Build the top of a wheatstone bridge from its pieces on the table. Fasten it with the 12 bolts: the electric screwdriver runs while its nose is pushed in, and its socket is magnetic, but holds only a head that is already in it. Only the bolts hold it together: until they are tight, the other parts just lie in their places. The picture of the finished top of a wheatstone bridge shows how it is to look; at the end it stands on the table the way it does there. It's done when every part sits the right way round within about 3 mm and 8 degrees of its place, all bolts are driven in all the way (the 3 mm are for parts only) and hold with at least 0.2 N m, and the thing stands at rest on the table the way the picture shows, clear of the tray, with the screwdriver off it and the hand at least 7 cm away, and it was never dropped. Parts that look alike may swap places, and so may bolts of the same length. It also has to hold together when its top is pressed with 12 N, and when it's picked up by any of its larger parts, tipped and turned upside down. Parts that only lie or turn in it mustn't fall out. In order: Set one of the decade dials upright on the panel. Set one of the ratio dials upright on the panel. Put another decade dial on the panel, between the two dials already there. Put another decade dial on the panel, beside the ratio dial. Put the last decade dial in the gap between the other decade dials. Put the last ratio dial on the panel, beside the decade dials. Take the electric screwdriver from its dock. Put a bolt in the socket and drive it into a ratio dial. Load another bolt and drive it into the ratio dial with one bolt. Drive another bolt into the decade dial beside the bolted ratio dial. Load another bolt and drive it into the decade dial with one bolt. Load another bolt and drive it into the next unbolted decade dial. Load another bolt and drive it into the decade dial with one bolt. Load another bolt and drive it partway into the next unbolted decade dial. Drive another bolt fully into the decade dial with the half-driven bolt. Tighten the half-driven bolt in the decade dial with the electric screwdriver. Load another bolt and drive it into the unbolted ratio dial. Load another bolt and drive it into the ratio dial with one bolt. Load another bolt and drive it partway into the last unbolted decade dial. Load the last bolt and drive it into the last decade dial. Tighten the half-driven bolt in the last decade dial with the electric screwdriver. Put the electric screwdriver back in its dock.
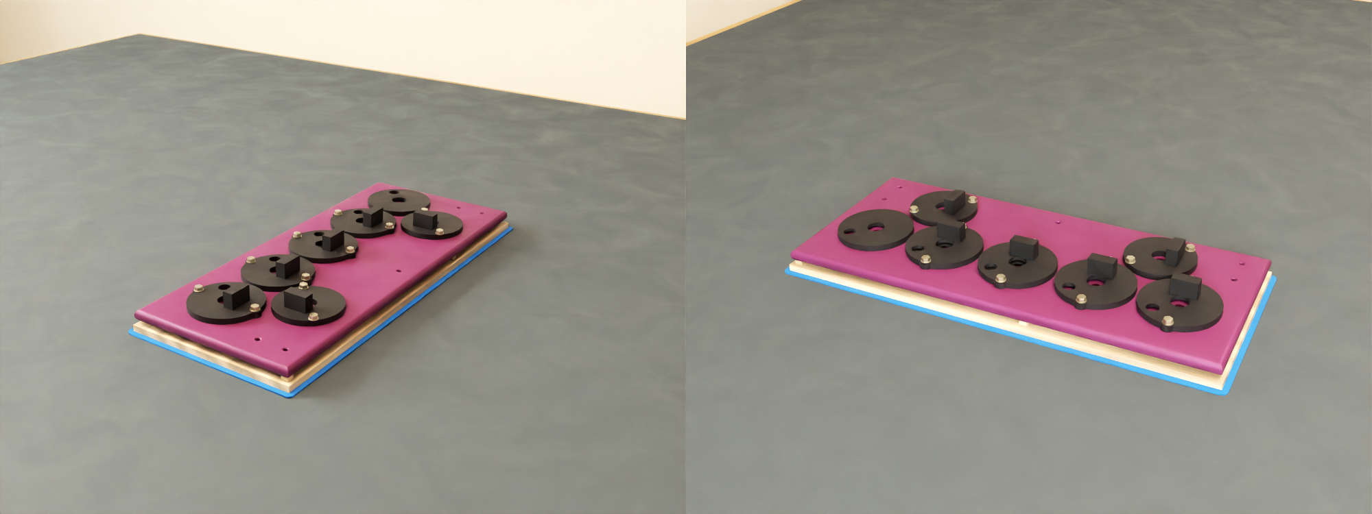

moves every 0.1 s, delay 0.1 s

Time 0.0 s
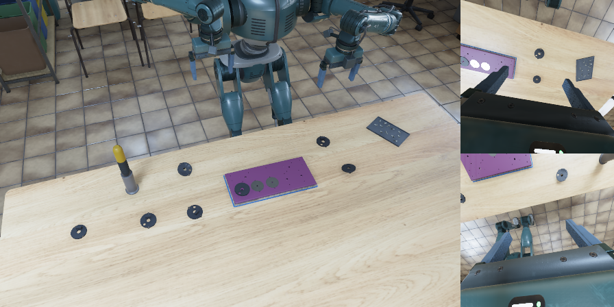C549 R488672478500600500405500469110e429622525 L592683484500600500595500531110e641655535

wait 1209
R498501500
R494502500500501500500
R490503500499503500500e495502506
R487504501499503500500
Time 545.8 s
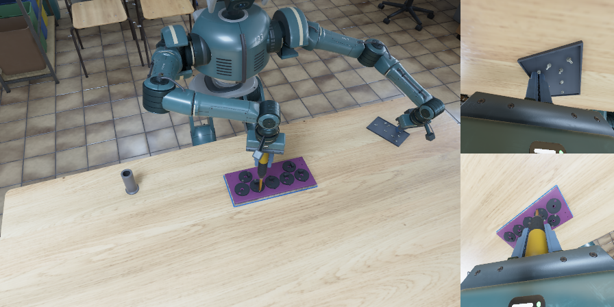C549 R528713418501600501401501512029e454651428 L678755497493591540402500482002e636686532

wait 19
L500500500
R500501500 L500496501
R500503500 L497492500499501501500
R500504500 L490489496497503503500
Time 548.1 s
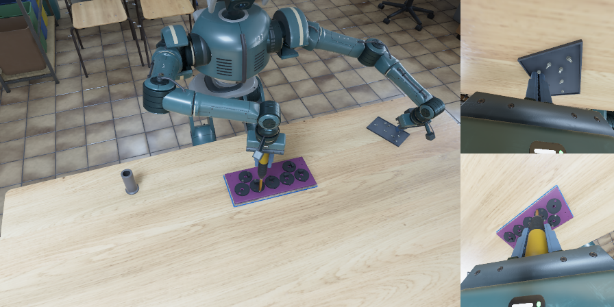C549 R528714418501600501401501512029e454651428 L678754497493591540402500482002e636686533

R501504500 L482489491495506505500
R501507500 L473491488493509507500
R500508500 L465494485490512508500
R500507500 L459496482488513509500
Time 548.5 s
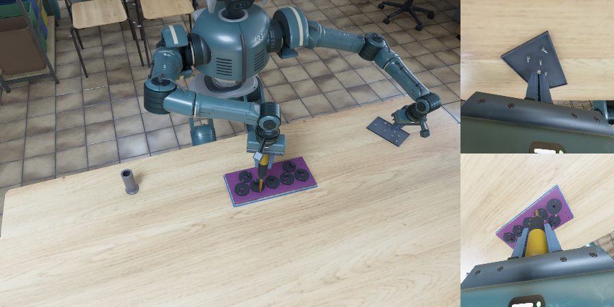C549 R529715418501600501401501512029e455651428 L668749493490594533401491494002e637683538

R500507500 L457497480487514509500
R500508500 L456498479487515509500
L456499478487515508500
L457499476486515508500
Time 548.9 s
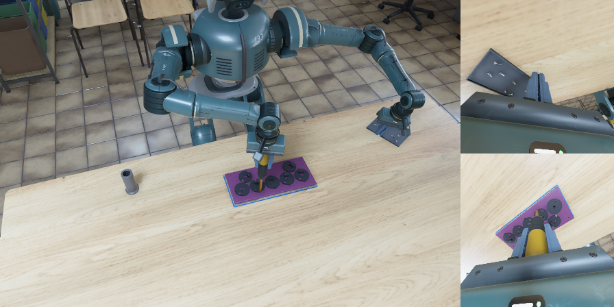C549 R529715418501600501401501512029e455652428 L649748485483597517404480519002e637680545

L457498477486515507500
R499508500 L457497477486516506500
L457497477485516505500
L457496476485515504500
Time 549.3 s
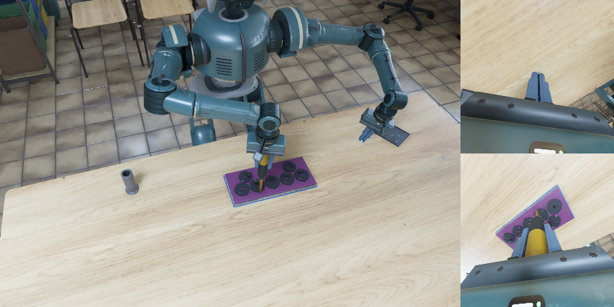C549 R528715418501600501401501512029e455652428 L630747475476597501414478545002e637679548

L457496477485514503500
R500508499 L459496478485515503500e500500497
L461496479485515502500
R500508499 L464497481486513501500
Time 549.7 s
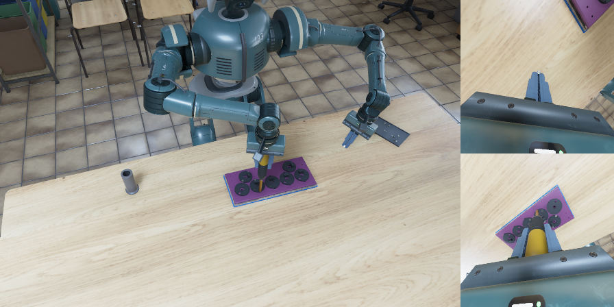C549 R529715418501600501401501512029e455652428 L611745465470594485428488568002e637680547

L468498485488510501500
L478499489491507501500
L488500493495504500500
L496500497498502500500
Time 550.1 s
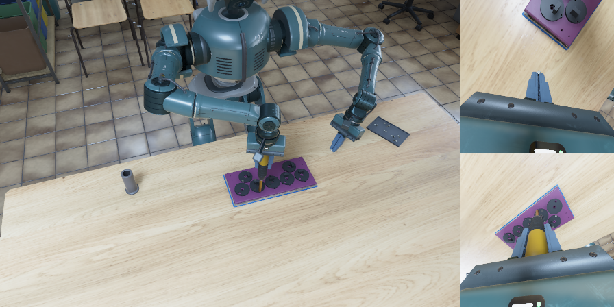C549 R529715418501600501401501512029e455652428 L599744459467591474438499578002e637682545

L499500499
hold
hold
hold
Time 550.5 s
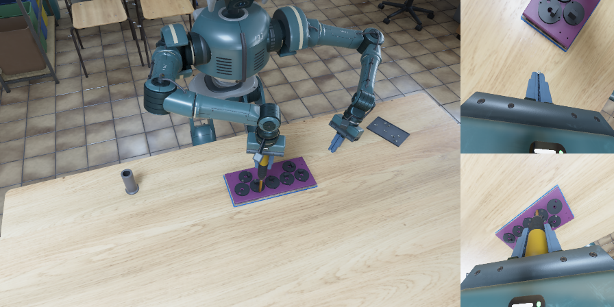C549 R529716418501600501401501512029e455652428 L599744459466590474439500579002e637682545

hold
hold
hold
hold
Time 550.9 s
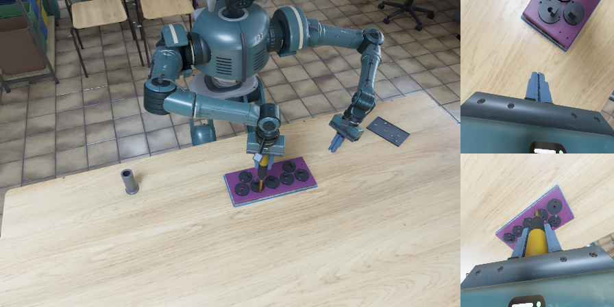C549 R529716418501600501401501512029e455652428 L599744459466591474439500579002e637682545

hold
hold
hold
hold
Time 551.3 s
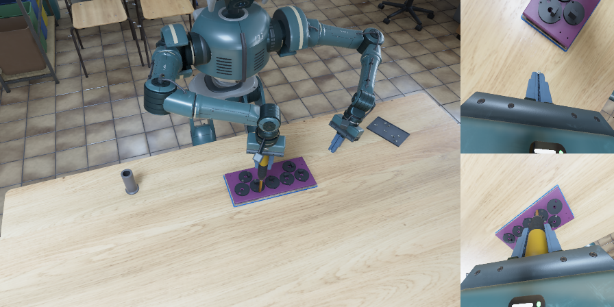C549 R529716418501600501401501512029e455652428 L599744459466591474439500579002e637682545

hold
hold
hold
hold
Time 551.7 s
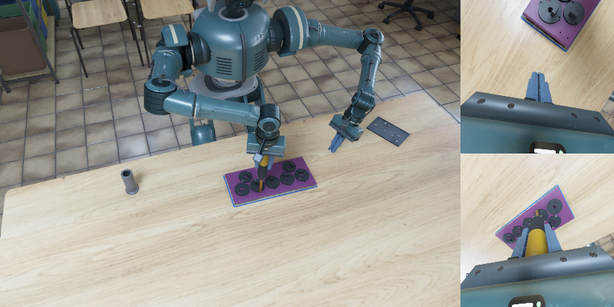C549 R529716418501600502401501512029e455652428 L599744459466591474439500579002e637682545

hold
hold
hold
hold
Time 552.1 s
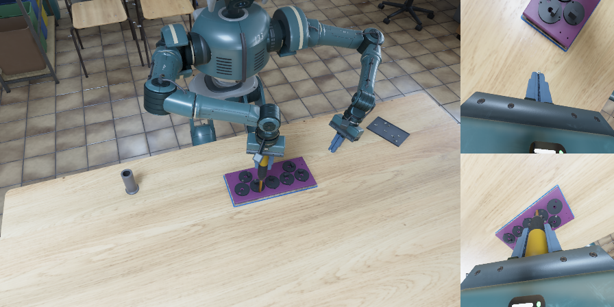C549 R529716418501600501401501512029e455652428 L599744459466591474439500579002e637682545

hold
hold
hold
hold
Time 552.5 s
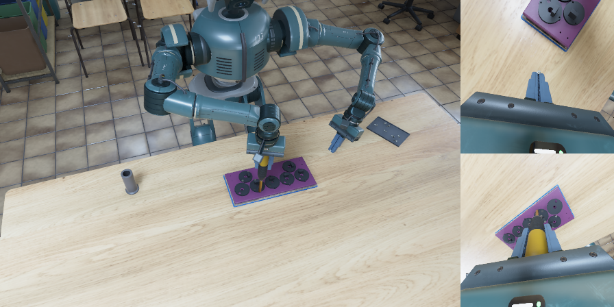C549 R529716418501600502401501512029e455652428 L599744459466591474439500579002e637682545

hold
hold
hold
hold
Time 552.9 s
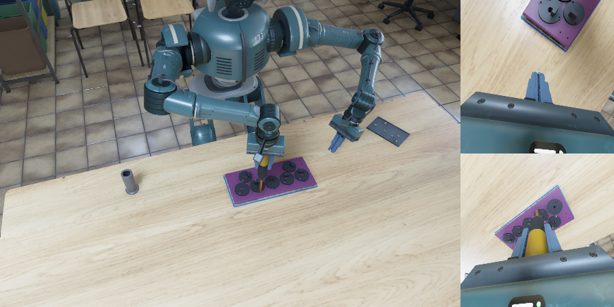C549 R529716418501600501401501511029e455652428 L599744459466591474439500579002e637682545

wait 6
R500504499
R500501500
R500496500
R500491500
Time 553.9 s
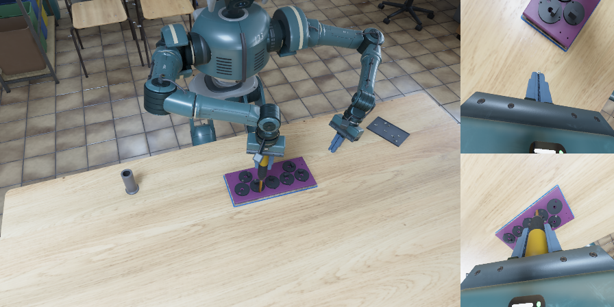C549 R529716418501600501401501512029e455652428 L599744459466591474439500579002e637682545

R503484500500500499500
R507478503501500498500
R514481508502500497500 L500500500
R520485511503500496500
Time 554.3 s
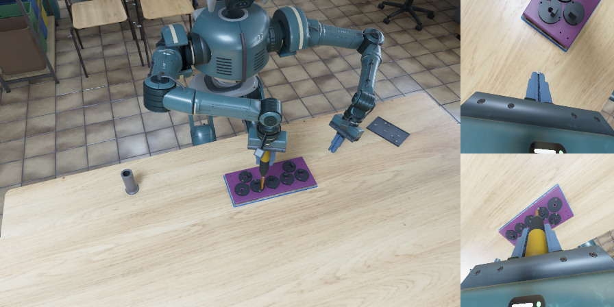C549 R530710419503600502401502512029e455649429 L599744459466591474439500579002e637682545

R527487513505500494500
R531489515506500493500
R534492517506500492500
R535493518506500492500
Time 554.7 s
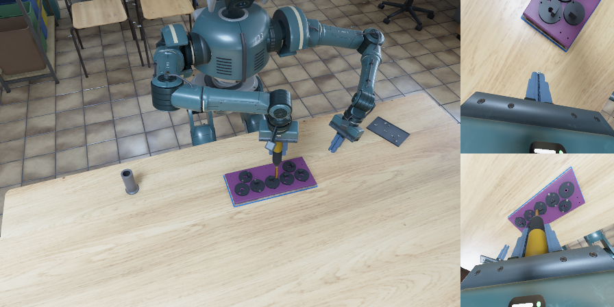C549 R541704424511599509401509512029e461649429 L599744459467591474439500579002e637682545

R534492517506500492500
R533491516506500492500
R533493517506500492500
R534495518506500492500e519505505
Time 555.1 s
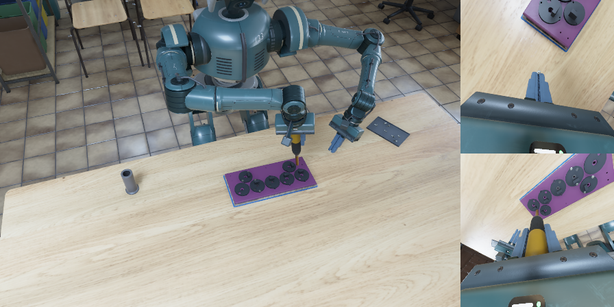C549 R556701432522596518403520514029e470652430 L599744459467591474439500579002e637682545

R535496519506500491500
R534498519505500492500
R529503516505500493500
R523507512505500493500
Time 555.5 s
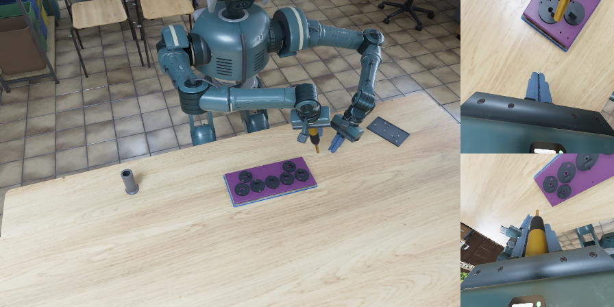C549 R572700440534590526406530516029e479655432 L599744459466591474439500579002e637683545

R514508507503500495500
R506507504502500497500
hold
hold
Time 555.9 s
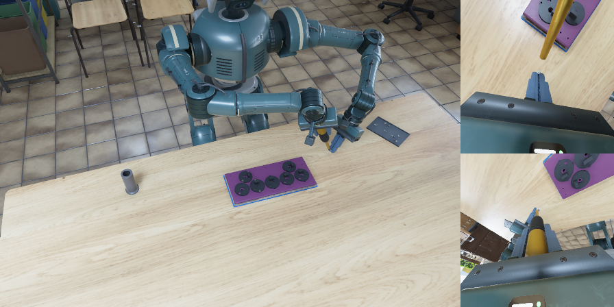C549 R579703444540586531408536517029e482660433 L599744459466591474439500579002e637683545

hold
hold
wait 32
L500499500
L498495498
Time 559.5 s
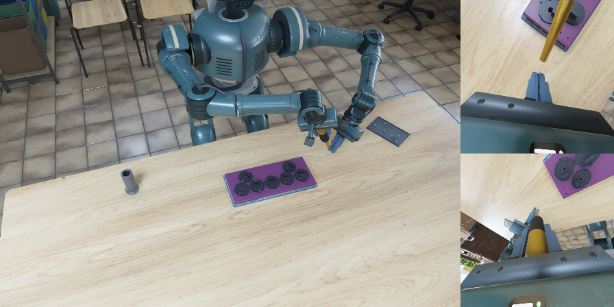C549 R578703444540586531408536518029e482660433 L599744459466591474439500579002e637683545

L496491496
L493488494
L492487494
L494490495
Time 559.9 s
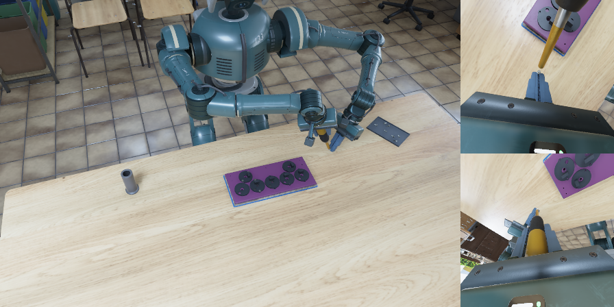C549 R578703444540586531408536518029e482660433 L597740457466591474439500579002e637683543

L497493497
L499495498
R500499500499498499500 L499496499
R500499500495490496500
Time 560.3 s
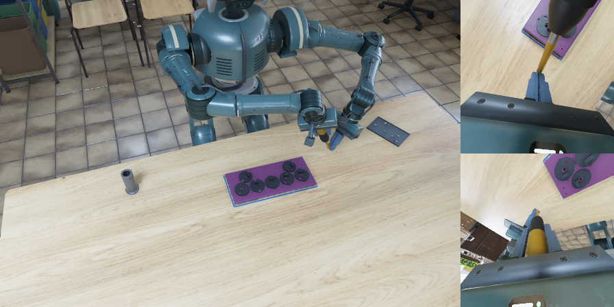C549 R578703444540586531408536517029e482660433 L595737456467591474439500579002e637683542

R500500500492481493500 L499498500
R500500500490478492500 L499499499
R500500501490477492500
R500500501490477492500
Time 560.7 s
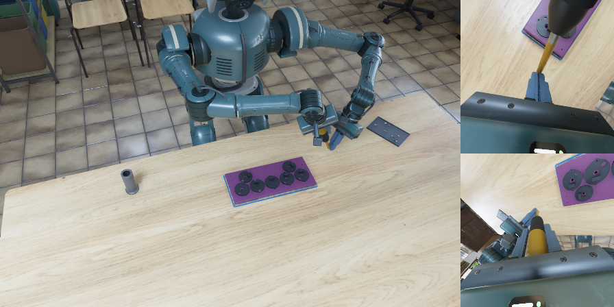C549 R578703443540586531412545487029e482662433 L595737456467591474439500579002e637683541

R500499501491480492500 L500499500
R501499501495488495500
L500499500
hold
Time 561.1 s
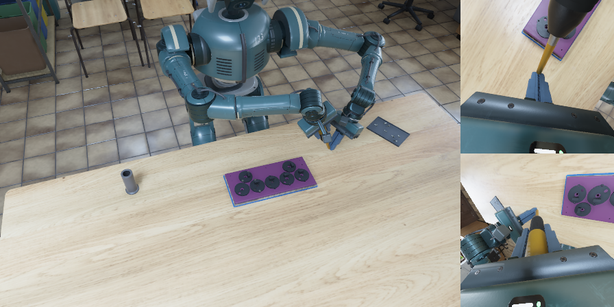C549 R579703443540586531422550461029e482663433 L595737456467591474439500579002e637683541

hold
hold
L499500500
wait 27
L500500500500500500514
hold
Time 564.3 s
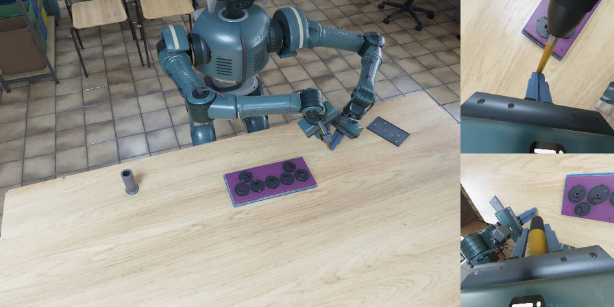C549 R579703443539587531422549462029e483663433 L595737456467591474439500579002e637683541

hold
hold
L500500500
L503496502
L507492505
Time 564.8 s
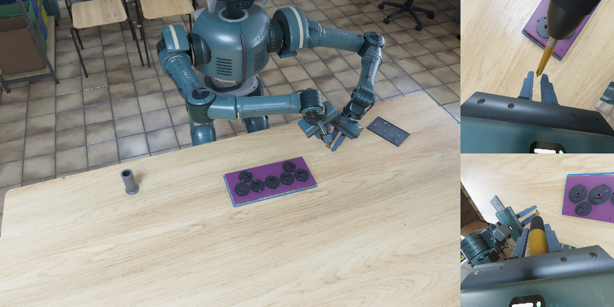C549 R579703444540586532422550462029e483663433 L595737455467591474439500579016e637683541

R497497499500501502500 L507491506
R495493499499503503500 L505493504500499500493
R489491497499506506500 L510496505502497499500
R481491495498508509500 L518498508504494499500
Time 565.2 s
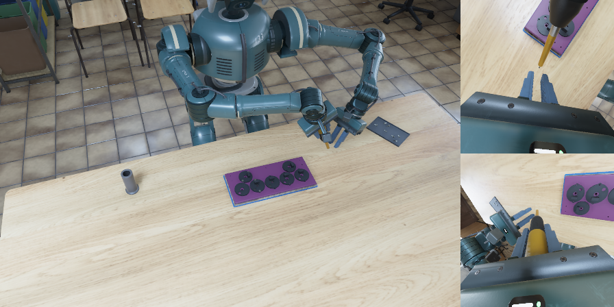C549 R578702443538587530420548463029e482662433 L598733457467591474438500578013e637681544

R474493493498510510500e486481498 L530501513506491499500
R469496491497512512500 L540506518508487498500e500487515
R467498492496513513500 L544509520509485497500
R468500493496514512500 L545511520510484497500
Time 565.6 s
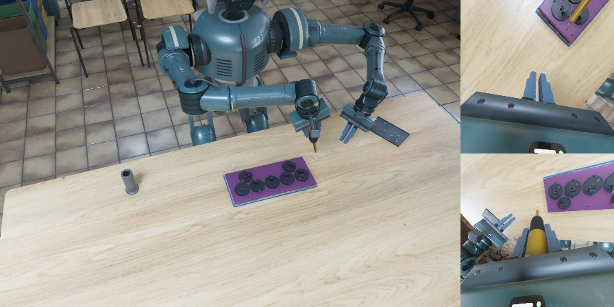C549 R567700440528593522409533475029e477654432 L610734463472593478428495569007e637677549

R468501492496514512500 L546512521510483497500
R468501491495514511500 L548511521509483496500
R467503491494513511500 L548509521508483495500
R466506491494513510500 L548508521508483495500
